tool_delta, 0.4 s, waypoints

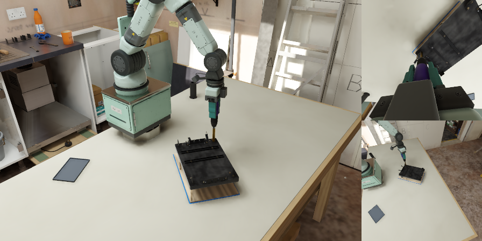R 117 620 1137, 0 100 0, -40 0 -92, 34. Camera 838, -2 50 87, 100 3 0

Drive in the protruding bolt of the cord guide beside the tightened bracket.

R500500497500500500466
